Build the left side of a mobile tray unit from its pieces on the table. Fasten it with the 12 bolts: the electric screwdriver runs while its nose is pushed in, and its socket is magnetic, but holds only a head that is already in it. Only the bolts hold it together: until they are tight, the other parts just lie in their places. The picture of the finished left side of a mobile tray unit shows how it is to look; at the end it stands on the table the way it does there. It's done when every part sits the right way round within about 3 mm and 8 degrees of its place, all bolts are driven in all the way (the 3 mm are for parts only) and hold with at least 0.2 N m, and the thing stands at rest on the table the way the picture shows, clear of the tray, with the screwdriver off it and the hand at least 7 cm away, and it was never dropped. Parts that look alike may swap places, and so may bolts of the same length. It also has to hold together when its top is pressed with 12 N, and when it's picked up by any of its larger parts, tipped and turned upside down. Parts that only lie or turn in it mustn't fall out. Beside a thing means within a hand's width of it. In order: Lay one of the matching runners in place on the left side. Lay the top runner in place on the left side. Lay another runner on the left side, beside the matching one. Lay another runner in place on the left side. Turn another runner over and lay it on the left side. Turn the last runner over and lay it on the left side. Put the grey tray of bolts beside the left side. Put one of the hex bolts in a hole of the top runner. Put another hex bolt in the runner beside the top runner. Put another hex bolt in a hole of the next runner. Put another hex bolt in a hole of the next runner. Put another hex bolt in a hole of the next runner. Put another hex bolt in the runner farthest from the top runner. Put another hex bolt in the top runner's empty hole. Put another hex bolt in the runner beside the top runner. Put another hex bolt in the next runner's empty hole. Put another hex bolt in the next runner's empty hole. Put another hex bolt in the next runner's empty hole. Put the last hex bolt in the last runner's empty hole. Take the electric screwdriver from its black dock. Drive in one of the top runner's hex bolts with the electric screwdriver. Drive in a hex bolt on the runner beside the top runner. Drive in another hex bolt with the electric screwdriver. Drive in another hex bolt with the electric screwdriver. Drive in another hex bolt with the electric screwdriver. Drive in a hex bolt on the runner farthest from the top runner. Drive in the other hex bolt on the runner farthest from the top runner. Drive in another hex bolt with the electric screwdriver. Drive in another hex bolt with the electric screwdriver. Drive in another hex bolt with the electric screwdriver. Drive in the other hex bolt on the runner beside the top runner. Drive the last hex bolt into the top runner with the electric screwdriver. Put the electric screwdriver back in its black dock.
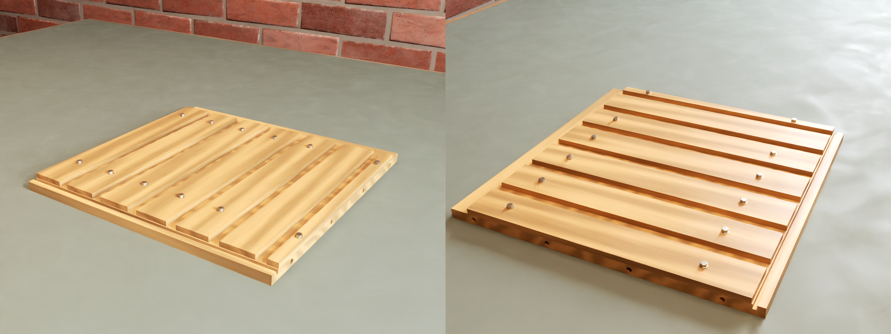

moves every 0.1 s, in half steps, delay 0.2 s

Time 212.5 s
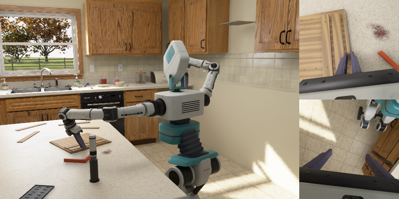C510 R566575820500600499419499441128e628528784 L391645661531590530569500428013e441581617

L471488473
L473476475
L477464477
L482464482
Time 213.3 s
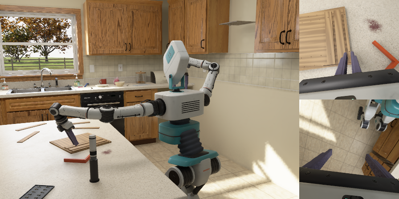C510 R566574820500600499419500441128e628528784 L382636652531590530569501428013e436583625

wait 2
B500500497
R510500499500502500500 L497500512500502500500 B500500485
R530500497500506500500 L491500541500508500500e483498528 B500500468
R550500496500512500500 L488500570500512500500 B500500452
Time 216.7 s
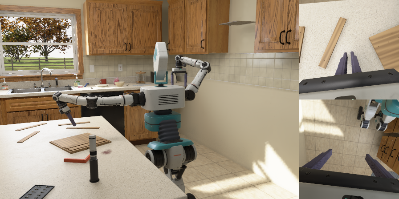C510 R570574883500600500407500463128e622528832 L349636767537590521548500412013e394582727

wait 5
L497496508502500502500
L492486521508498503500
L487472540517494504500
L479458563527490505500
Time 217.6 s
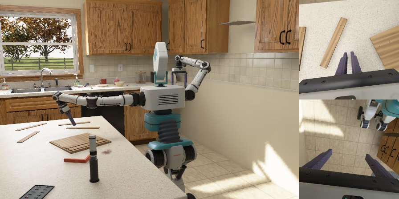C510 R570574883500600500407500463128e622528832 L348634769536590524549503413013e394582728

L471448580533488506500
L466442587535486508500
L462442587537484510500
L458444586539480509500
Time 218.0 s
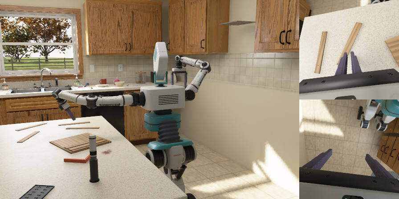C510 R570574883500600500407500464128e622528832 L342623786529583547555525421013e393582731

L449448584539476508500
L443458581541472505500
L436468576541468505496
L429476565541466503500
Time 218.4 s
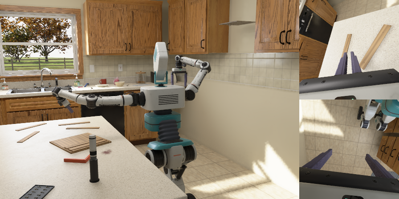C510 R570575883500600500407500463128e622528832 L332612805514566574566549443013e392582733

L426484553540464501493
L420492540538460500500
L416494524536458498495
L413496510534456496500
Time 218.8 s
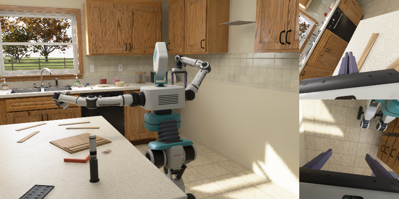C510 R570574883500600500407500463128e622528832 L316608817491541591576562479002e393584731

L409498497530456495500
L407500483527454493500
L410500472527454491500
L413502462525454487500
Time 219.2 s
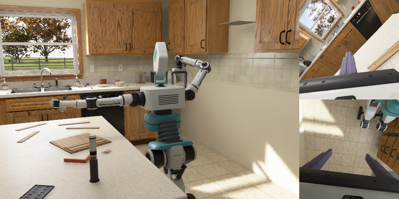C510 R570574883500600500407500463128e622528832 L296606817462521590579558520000e393586732

L416502451522452485500
L421506443520452484500
L426512436520452482500
L433518429518454480500
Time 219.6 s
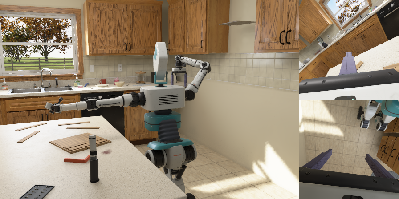C510 R570574883500600500407500463128e622528832 L278607807434512575571543556000e393588733

L443530424515454476500
L452540419515454474500
L465552422513456474500
L475558424511460475500
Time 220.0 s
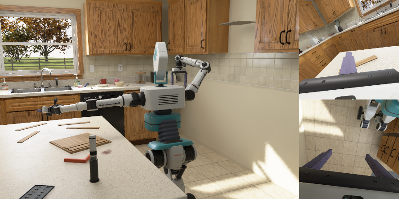C510 R570574883500600500407500463128e622528832 L265613790415517550552522582000e392589733

L486564429511462473500
L494572428511462471500
L502576435509466471500
L504572451505474477500
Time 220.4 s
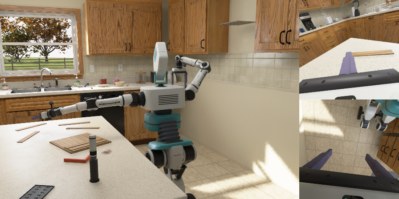C510 R570574883500600500407500464128e622528832 L261627774408531525528505596000e392588734

L504560467502482484500
L502540484501490492500
L501522494
L500510500
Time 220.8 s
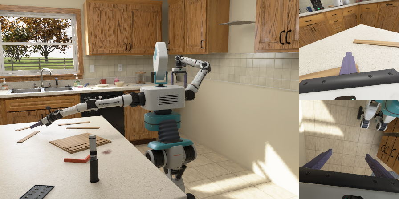C510 R570574883500600500407500463128e622528832 L262640766410542513514500599000e392591738

hold
hold
hold
hold
hold
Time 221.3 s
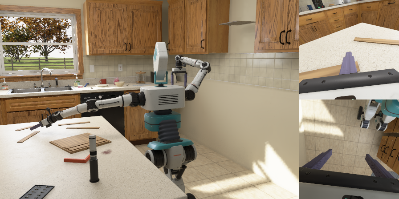C510 R570574883500600500407500463128e622528832 L262642766410542513514500599000e392591738

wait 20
L500504500
L500510500
L498516500
L498520500
L498518502
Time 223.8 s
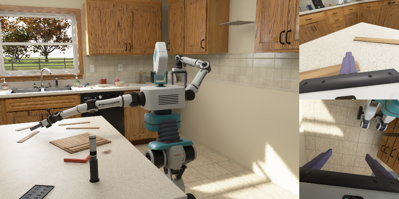C510 R570574883500600500407500463128e622528832 L262644766410542513514500599000e391592740

L500514500
L504510500
L506506499
L518508500500500498500
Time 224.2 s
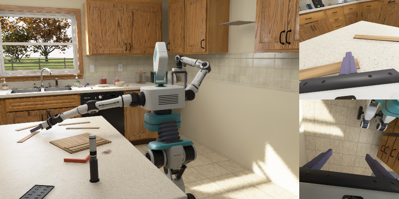C510 R570574883500600500407500463128e622528832 L262646766410542513514500599000e392594741

L530508500
L539508504
L543508503
L547506503
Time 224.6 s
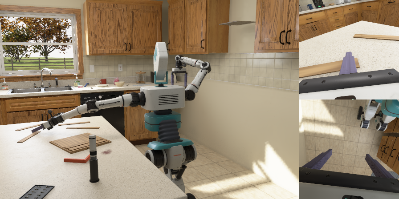C510 R570575883500600500407499463128e622528832 L266646765410542512514500599000e393590733

L546506499
L544506497
L544508495
L545510493
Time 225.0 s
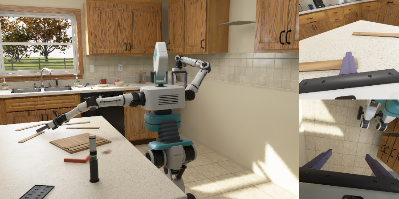C510 R570575883500600500407500464128e622528832 L276646765410542512514500599000e395583725

L543510491
L541510489
L541510487
L543510485
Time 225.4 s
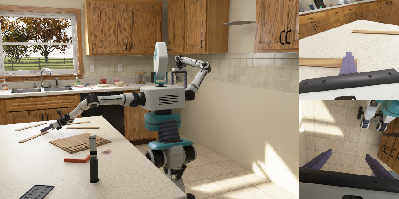C510 R570575883500600500407500464128e622528832 L284646763410541513514500599000e397577719

L543510485
L540510483
L540510483
L542510479
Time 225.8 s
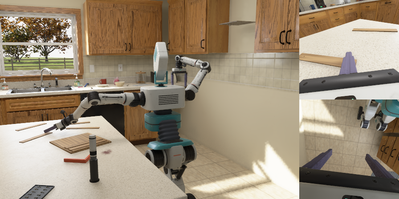C510 R570575883500600500407500464128e622528832 L293646760410541513514500599000e400572715

L542510477
L540510477
L539512473
L539512471
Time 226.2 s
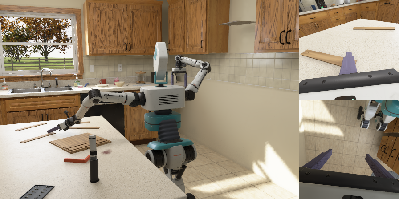C510 R570575883500600500407500464128e622528832 L301646756410541513514500599000e404568711

L537512472
L537512470
L536512466
L536512466e522490477
